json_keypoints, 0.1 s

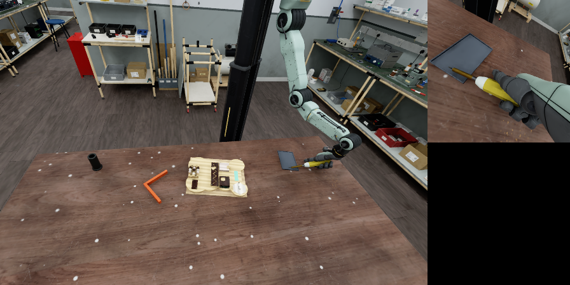R 570 -268 767, 18 -40 -90, -45 78 -44, 0, tips 81 114 95, 28 41 85, 7 39 70, -16 38 59. Base. Camera 407 -1215 1592, -37 64 -68, 82 57 9
{"arm": {"points": [547.7, -220.0, 874.2, 574.3, -276.0, 771.0, 565.3, -260.5, 762.2], "thumb": [80.6, 114.1, 94.9], "index": [28.0, 40.8, 84.5], "middle": [6.6, 38.5, 69.9], "ring": [-16.4, 38.2, 59.1]}, "base": [0.0, 0.0, 0.000]}

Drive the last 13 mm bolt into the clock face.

{"arm": {"points": [540.8, -226.8, 875.1, 566.9, -283.0, 771.8, 558.0, -267.4, 763.0], "thumb": [78.7, 114.0, 95.6], "index": [28.3, 40.9, 81.9], "middle": [6.4, 42.4, 68.5], "ring": [-15.9, 41.8, 58.5]}}
